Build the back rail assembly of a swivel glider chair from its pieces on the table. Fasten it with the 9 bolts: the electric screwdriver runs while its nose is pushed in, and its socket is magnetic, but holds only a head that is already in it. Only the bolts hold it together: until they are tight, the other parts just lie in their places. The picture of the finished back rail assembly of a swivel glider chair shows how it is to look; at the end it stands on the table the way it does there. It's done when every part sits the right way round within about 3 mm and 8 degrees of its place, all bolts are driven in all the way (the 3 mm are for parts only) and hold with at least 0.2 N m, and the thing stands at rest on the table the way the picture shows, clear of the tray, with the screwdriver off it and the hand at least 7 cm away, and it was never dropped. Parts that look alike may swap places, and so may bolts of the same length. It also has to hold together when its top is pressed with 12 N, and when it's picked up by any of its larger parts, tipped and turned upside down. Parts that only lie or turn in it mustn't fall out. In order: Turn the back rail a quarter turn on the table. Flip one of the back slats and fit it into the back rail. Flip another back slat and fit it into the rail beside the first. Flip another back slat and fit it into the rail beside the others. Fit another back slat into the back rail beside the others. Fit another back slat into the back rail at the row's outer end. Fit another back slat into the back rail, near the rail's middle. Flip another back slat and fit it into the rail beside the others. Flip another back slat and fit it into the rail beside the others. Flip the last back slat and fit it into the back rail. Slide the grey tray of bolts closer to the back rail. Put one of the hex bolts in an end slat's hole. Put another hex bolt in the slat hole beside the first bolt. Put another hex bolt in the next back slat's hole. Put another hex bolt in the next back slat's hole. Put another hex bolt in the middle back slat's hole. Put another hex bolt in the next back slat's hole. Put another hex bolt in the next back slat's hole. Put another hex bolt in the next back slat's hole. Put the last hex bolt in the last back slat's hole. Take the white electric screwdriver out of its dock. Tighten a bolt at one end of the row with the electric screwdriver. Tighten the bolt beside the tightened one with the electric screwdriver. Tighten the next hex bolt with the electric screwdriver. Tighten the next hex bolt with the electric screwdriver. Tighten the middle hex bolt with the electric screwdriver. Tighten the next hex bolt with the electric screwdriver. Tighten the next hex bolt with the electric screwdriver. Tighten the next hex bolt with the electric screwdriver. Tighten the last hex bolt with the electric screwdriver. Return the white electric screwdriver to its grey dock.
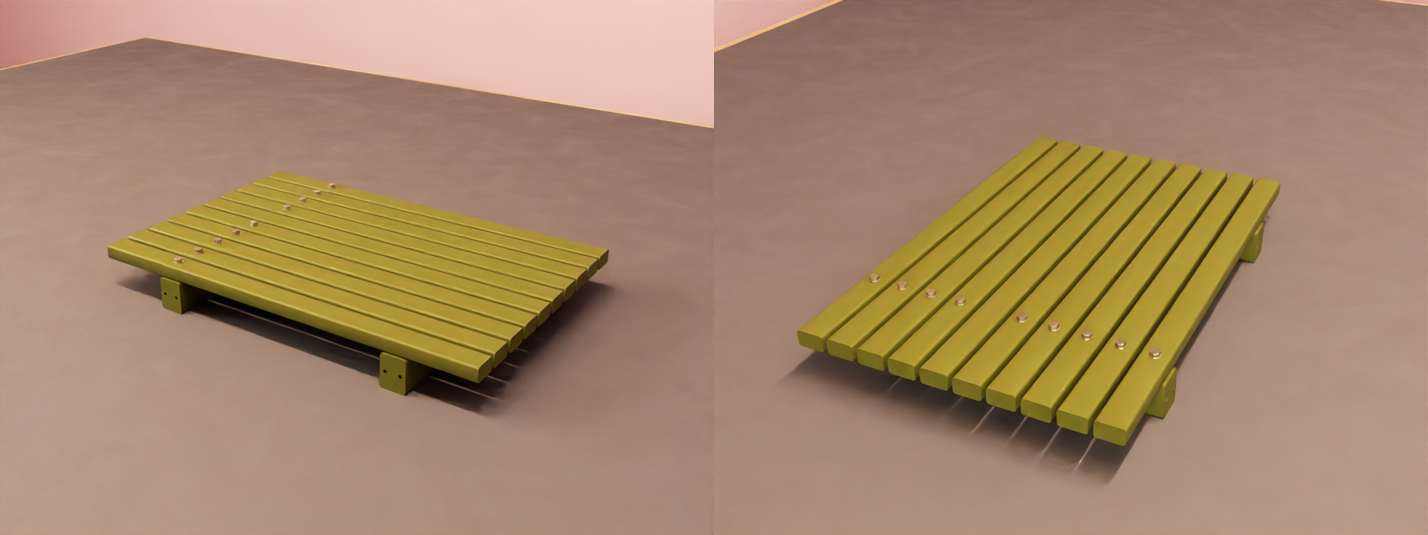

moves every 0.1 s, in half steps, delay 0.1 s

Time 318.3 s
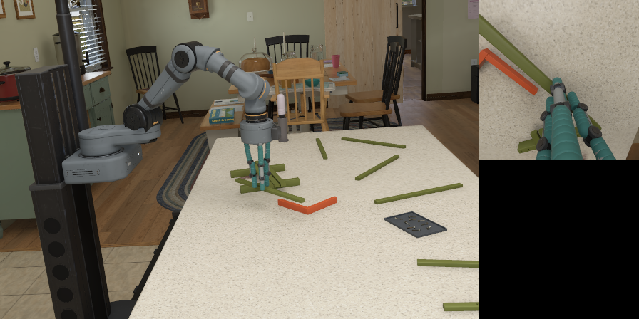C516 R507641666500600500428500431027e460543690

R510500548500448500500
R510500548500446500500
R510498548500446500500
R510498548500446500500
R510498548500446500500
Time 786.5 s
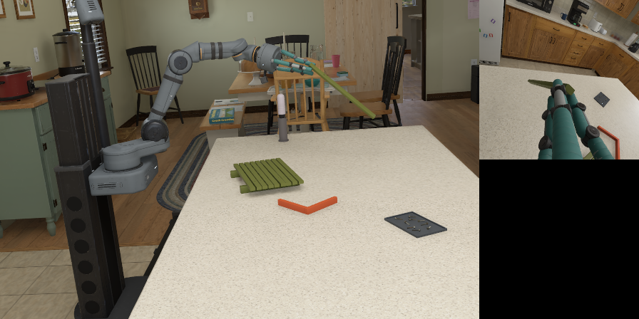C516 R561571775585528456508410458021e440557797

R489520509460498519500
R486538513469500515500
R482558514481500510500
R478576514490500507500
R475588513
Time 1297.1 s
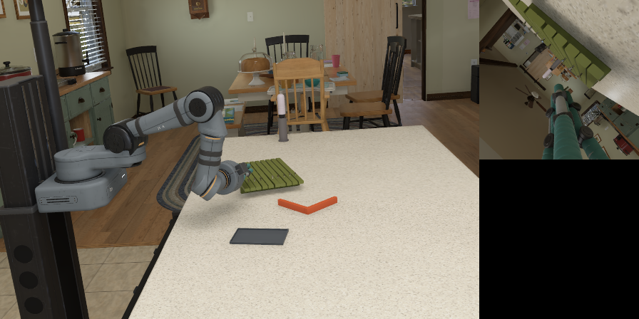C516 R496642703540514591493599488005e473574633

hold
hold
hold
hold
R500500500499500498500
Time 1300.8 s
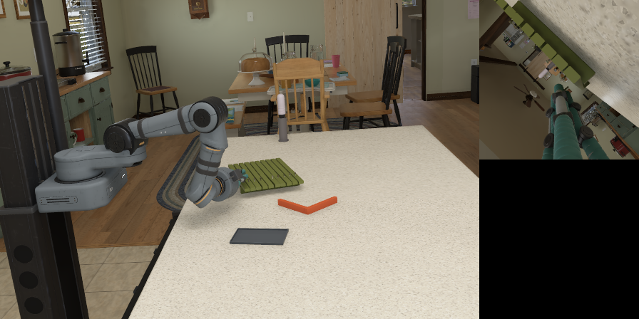C516 R492647705540514591494599487005e474580633

R498508501
hold
hold
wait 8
R500502500
hold
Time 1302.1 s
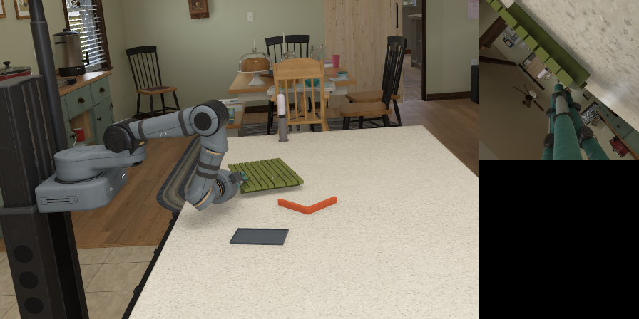C516 R491649705540514591494599487005e475581633

R500504500
hold
R500502500
R501502502
R501504502
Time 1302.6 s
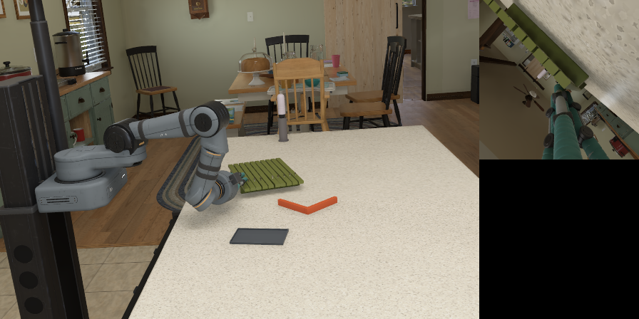C516 R491649705540514591494599487005e475582633

hold
R500504500
hold
hold
hold
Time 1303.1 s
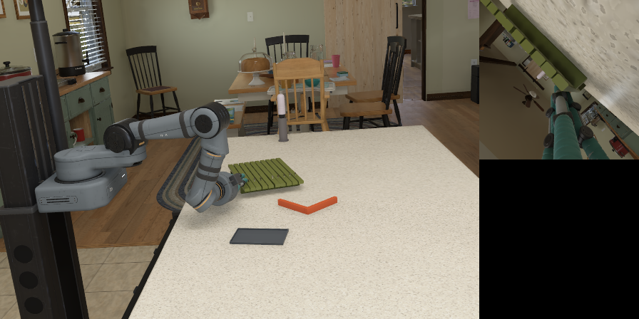C516 R491650705540514591494599487005e475583633

hold
hold
hold
hold
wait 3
R498500501
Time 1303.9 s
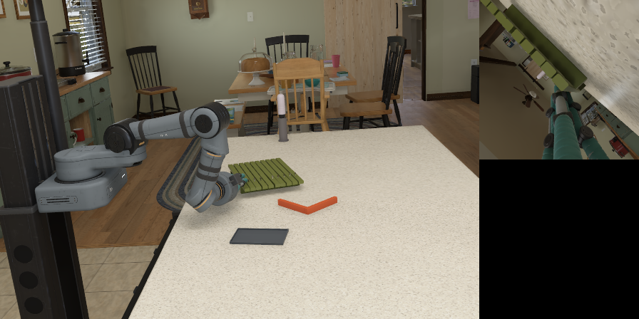C516 R491650705540514591494599487005e475583633

R496500500
hold
hold
hold
R500500500500500500514
R500498500500500500503
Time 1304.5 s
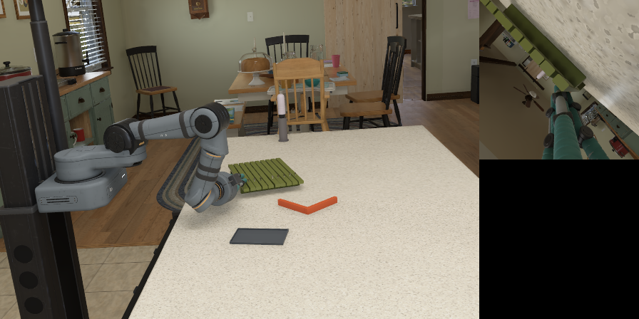C516 R491650705540514591494599487005e475583633

R498496501500500500506
R498496501
R500496500500500500504
hold
R500498500
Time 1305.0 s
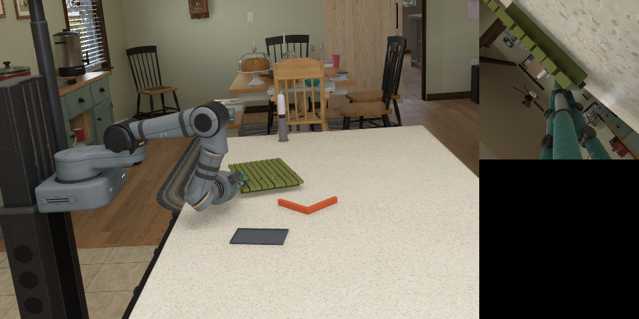C516 R491649705540514591494599487013e475582633

hold
hold
hold
hold
hold
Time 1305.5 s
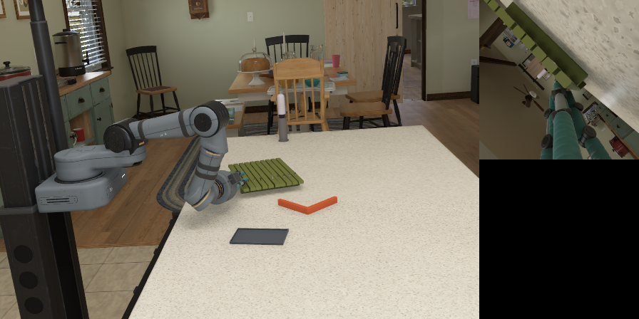C516 R491649705540514591494599487013e475581633

hold
hold
hold
hold
hold
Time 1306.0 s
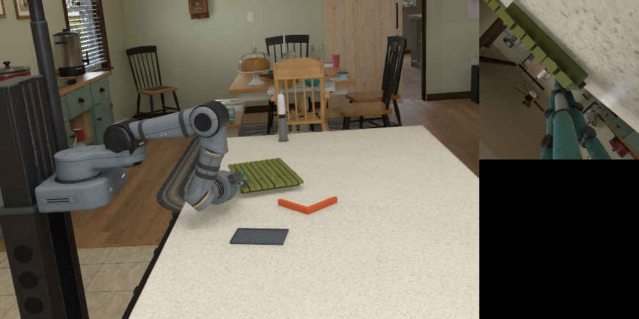C516 R491649705540514591494599487013e475582633

hold
hold
hold
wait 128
R500496500
R500484500
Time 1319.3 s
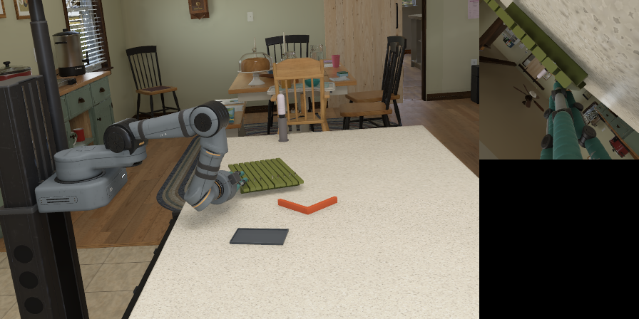C516 R491649705540514591494599487013e475581633

R500472500e503474501
R500462500
R502452499e503454497
R500444500e503446497
R500436500e504440494
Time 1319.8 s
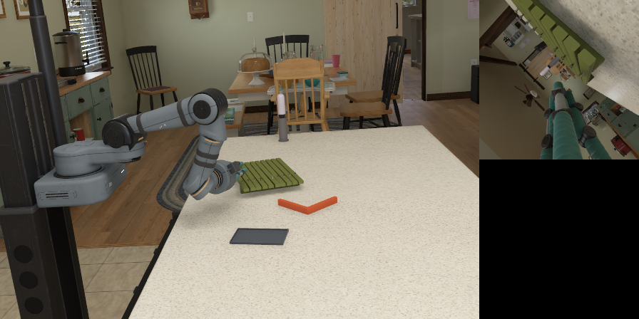C516 R491637705540514591494599487013e474569633

R500434500e504436494
R500432500e505434491
R500432500e507436491
R501434502e509438490
R501440502e512444488
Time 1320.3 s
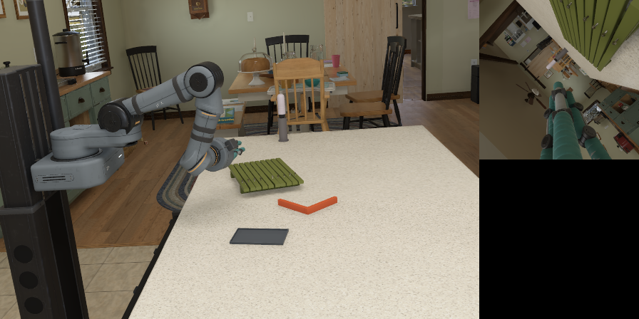C516 R491619705540514591494599487013e473551634

R501448502e513452486
R503456501e519460488
R504468498e521470489
R504480498e519484488
Re514494487
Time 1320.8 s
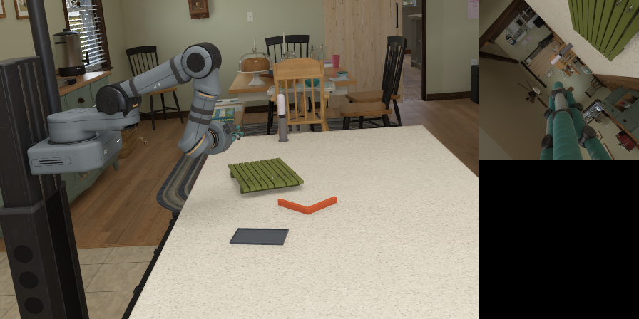C516 R491608705540514591494599487013e474541634

Re509500490
hold
hold
hold
hold
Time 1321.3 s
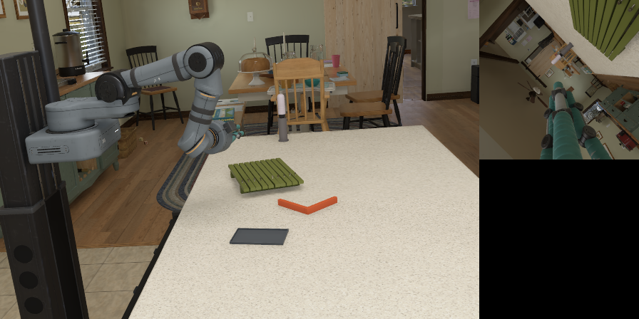C516 R491608705540514591494599487013e475541633

hold
R503496501497500499540
R507492501491498499540
R512488503481498497540
R520484507472496495534
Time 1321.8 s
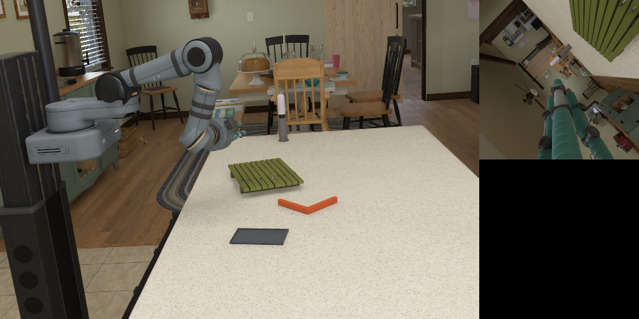C516 R492607705539520590496598480031e473534636

R526478511462492492500
R531472511453490492500
R533470510454490494500
R529470507458490494500
R524478505467492494500
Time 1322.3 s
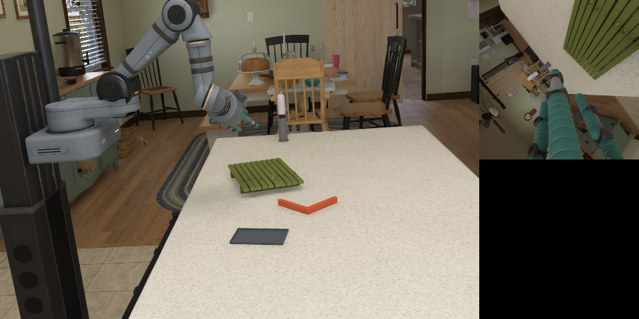C516 R500600708533551579506583444056e458506652

R517486504479494496500
R512492502488496498500
hold
hold
hold
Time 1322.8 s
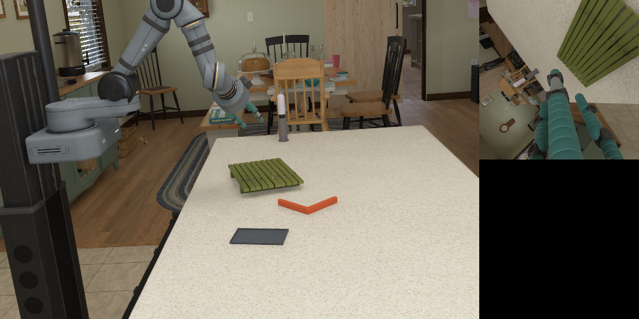C516 R503598708532559574509576436056e453502656

hold
hold
B500504500
B500510500
B500518500
B500524500
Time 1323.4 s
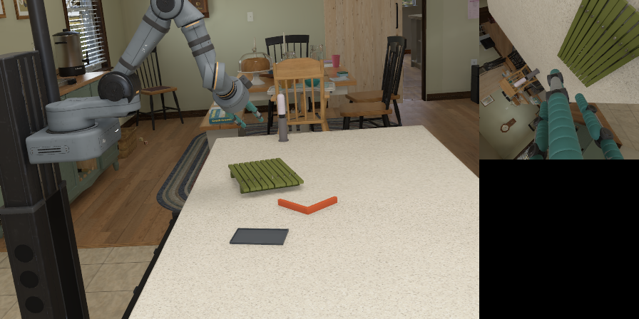C516 R503598711532559574509576436056e453502660

B500531500
B500537500
B500542500
B500547500
B500553500
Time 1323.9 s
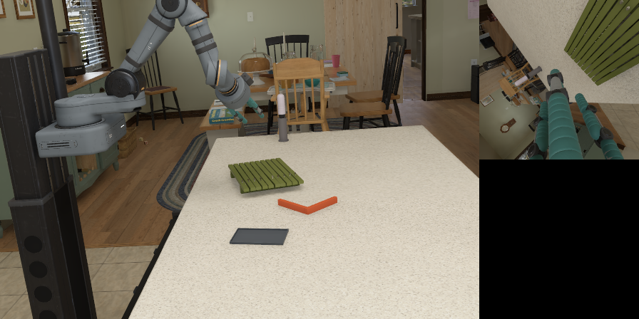C516 R504598730532559574509576436056e455502681

B500558499
B500561499
B500564500
B500567500
B500570500
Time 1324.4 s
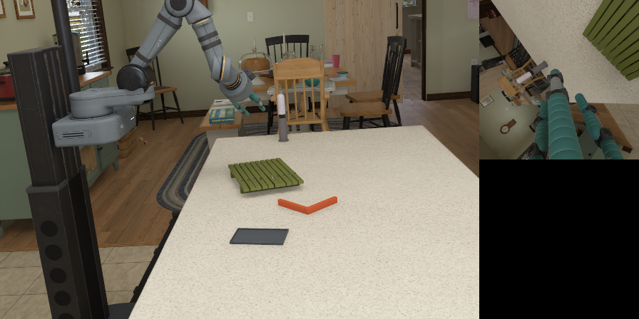C516 R507598763532559574509576436056e457502715

B500571500
B500572500
B500572500
B500571500
B500570500
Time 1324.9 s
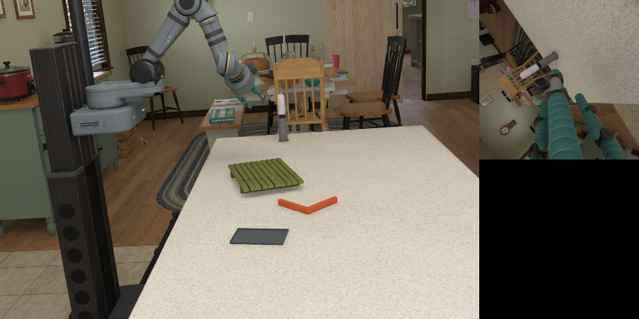C516 R510598802532559574509576436056e460502754

B500569499
B500567499
B500564500
B500560500
B500555500
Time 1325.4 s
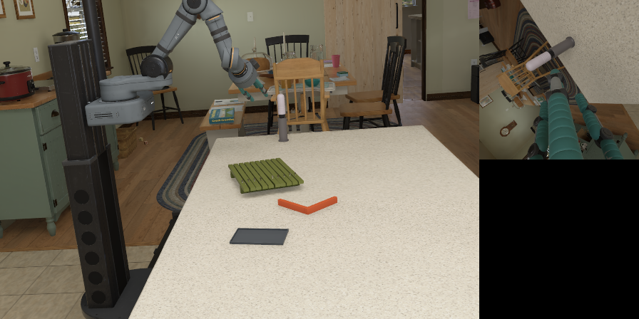C516 R512598839532559574509576436056e463502790

B500551500
B500546500
B500540500
B500534500
B500528500
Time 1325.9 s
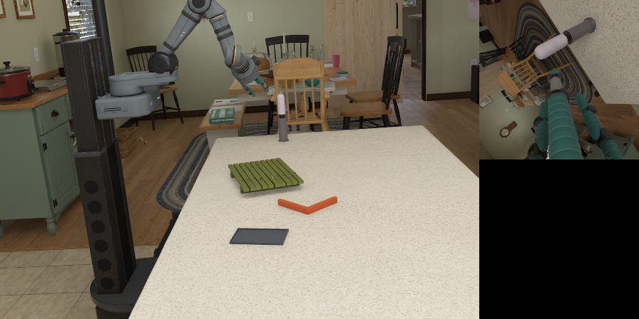C516 R514598865532559574509576436056e465502814

B500522500
B500515500
B500508500
hold
hold
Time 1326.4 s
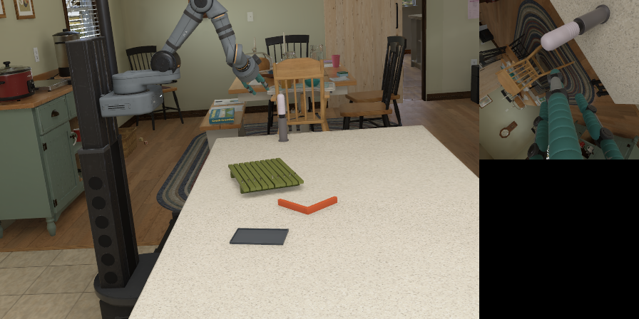C516 R515598873532559574509576436056e465502821

hold
hold
hold
hold
hold
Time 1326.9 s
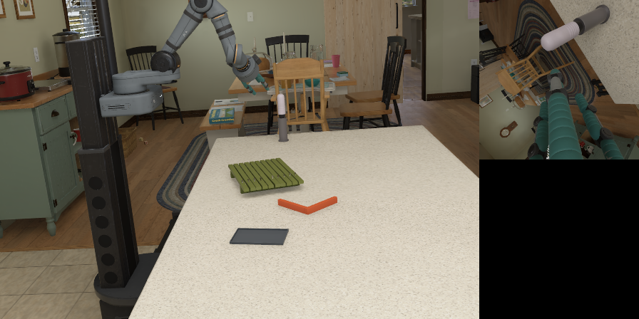C516 R515598873532559574509576436056e465502821

hold
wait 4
R503498501496498500500
R507496501489496500500
R513494505480492498500
R518492507471488497500
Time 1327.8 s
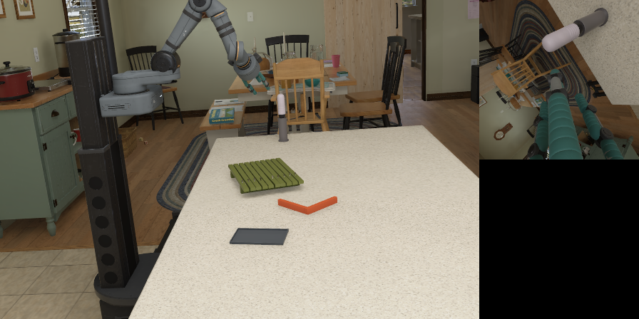C516 R516597873530565570511571430056e463500824

R526488511464482498500
R534484509458480498500
R539486510456478499500
R537492510454476500500
R534502509455476502500
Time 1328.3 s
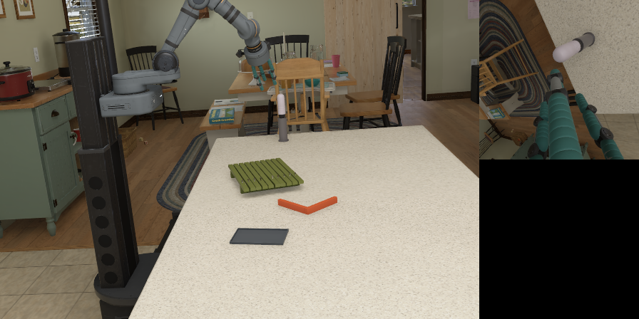C516 R525594876519587546529539413056e461499835

R534508509457474505500
R535516507457474507500
R536524504458474509500
R530524505463476509500
R523520503469478509500
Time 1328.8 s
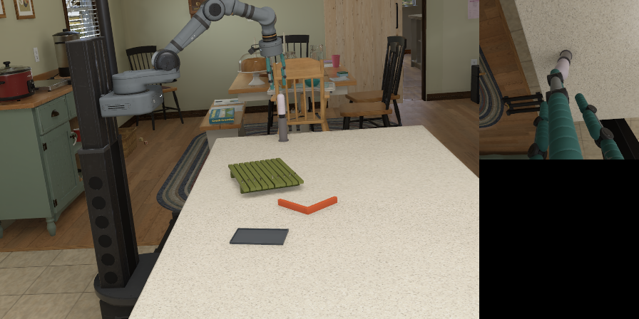C516 R535597877505599512549508413056e476516851

R518516501477482508500
R511512500485488506500
R504510500492494506500
hold
hold
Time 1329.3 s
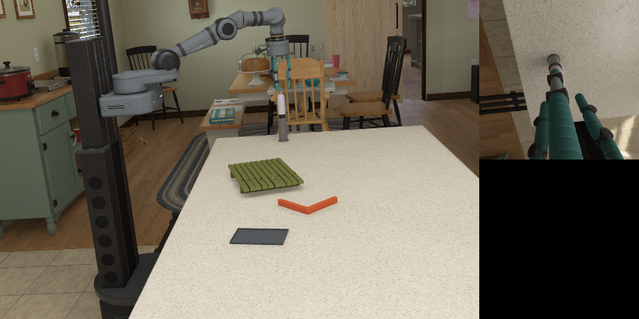C516 R538600877500600499557499418056e483533858

hold
hold
hold
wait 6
R500502500500500500503
R501508502500500500503
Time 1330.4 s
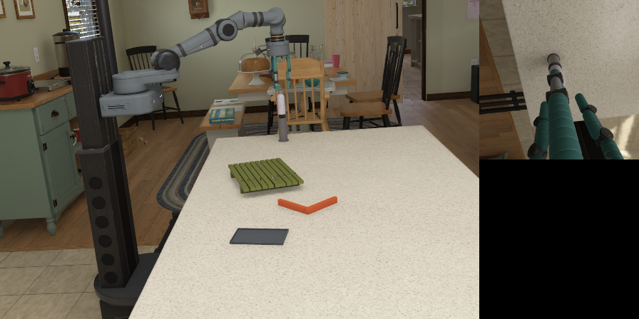C516 R538600877500600499557500418059e483533858

R501518502500500500489
R498532501
R498546501
R498558501
R498564501
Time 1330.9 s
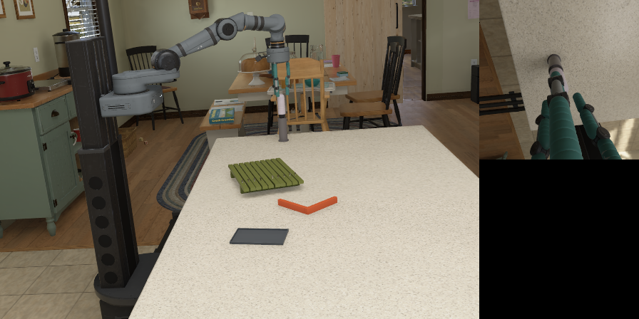C516 R538610878499600499557500418048e483532858

R501562502
R501554502
R500542500
R502530499
R503518501
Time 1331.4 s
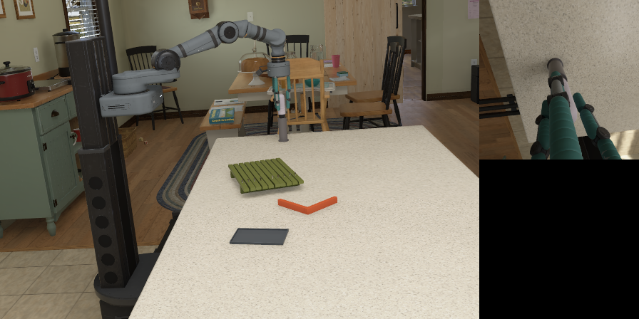C516 R538624878499600499557500418048e484536858

R501508502
hold
hold
hold
R502500499499500498460
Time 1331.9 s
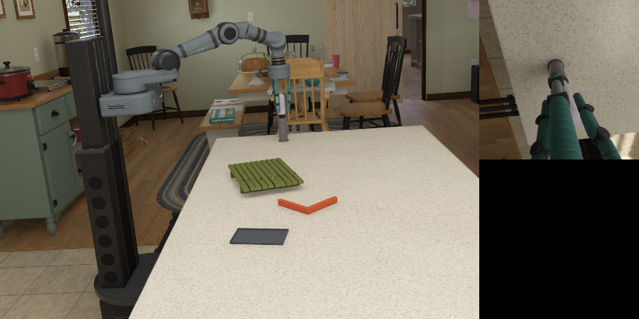C516 R538625878500600499557500418048e484536859

R502500499499500498460
R498498501500500500460
R500498500500500500463
hold
hold
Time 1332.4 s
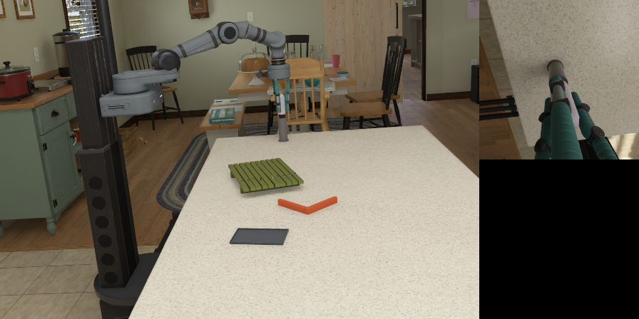C516 R538625878500600499557499418034e484536859

hold
hold
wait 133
R500486500e500488500
R500470500e500470500
R500458500e500460500
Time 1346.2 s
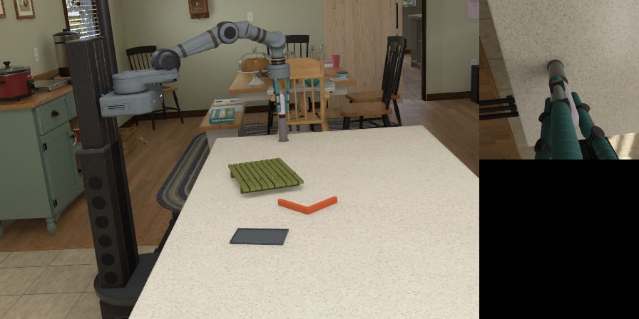C516 R538623878500600499557499418034e484533859

R497460499e501462502
R500472500e500472500
R500488500
hold
hold
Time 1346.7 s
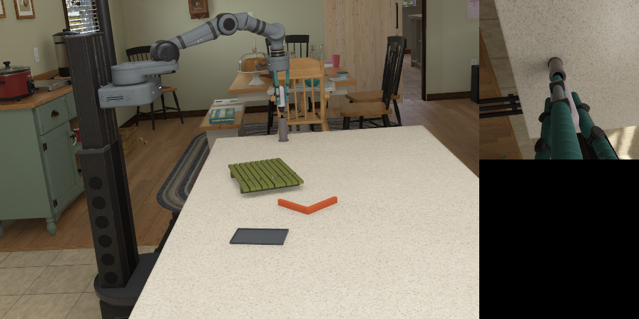C516 R538616878500600499557499418034e484527859

hold
hold
hold
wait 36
R500494500
R500484500
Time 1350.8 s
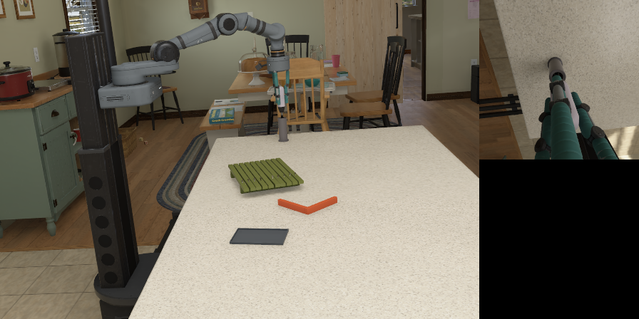C516 R538616878500600499557499418034e484527859

R497472499
R496450500
R495430498
R494420492501504502500
R490422481501508502500
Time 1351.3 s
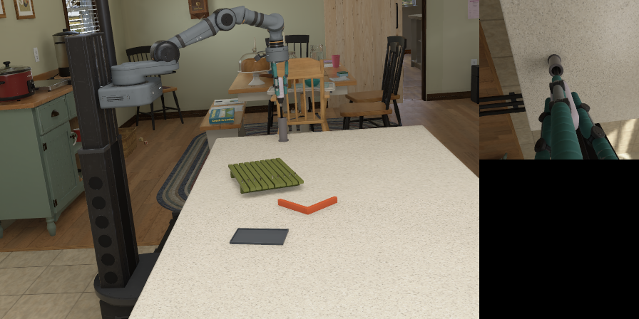C516 R537602877500600499556499417034e482520857

R483440460500516500500
R472460440498524501500
R463478422501530502500
R458490411501536502500
R456496406499538503500
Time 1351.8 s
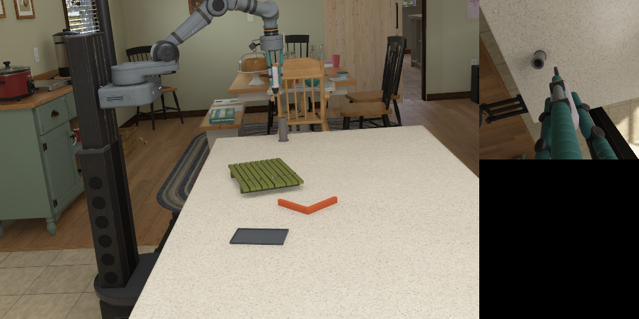C516 R529592860501600500534500406034e474503846

R454498407499538503500
R452500407498538501500
R450498408501536502500
R452496407501536502500
R456494406499538503500
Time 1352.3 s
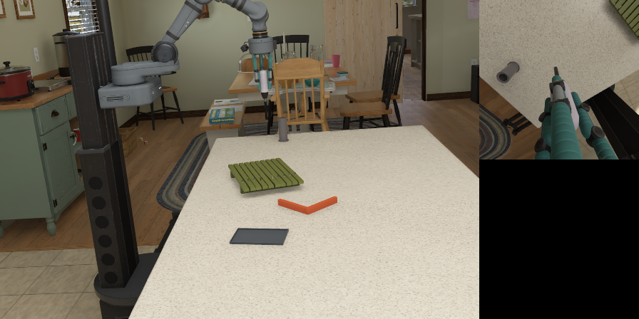C516 R517592835501600501500501400034e464492831

R456496406499538503500
R456496406499538503500
R456498406498538501500
R456500408498536501500
R460500417500532500500
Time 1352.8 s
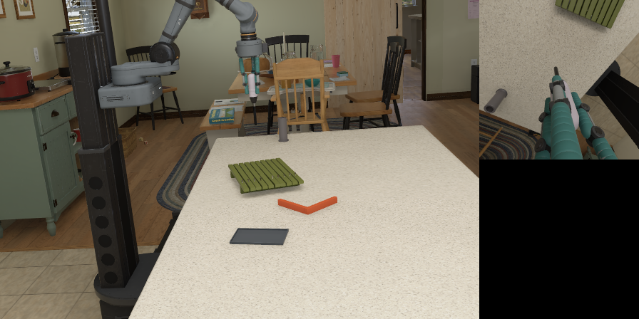C516 R505592809500600500464500407034e455487818

R468500429501528502500
R476498449499520503500
R485498469498512501500
R493498488498506501500
hold
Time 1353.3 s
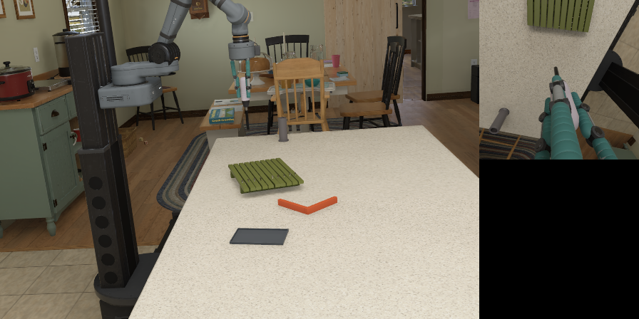C516 R499592797499600500449500414034e452486812

hold
hold
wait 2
B500499500
B500497500
B500496500
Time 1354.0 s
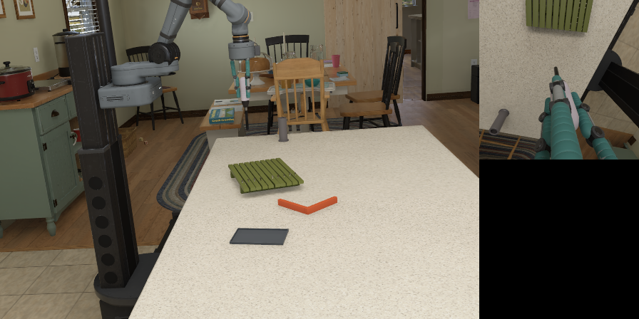C516 R499592797499600500449499414034e452486812

B500495500
B500494500
B500493500
B500492500
B500492500
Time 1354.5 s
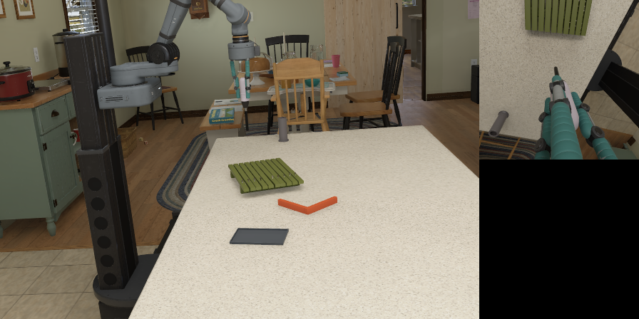C516 R499592793499600500449499414034e452486808

B500491500
B500490500
B500490501
B500490501
B500489500
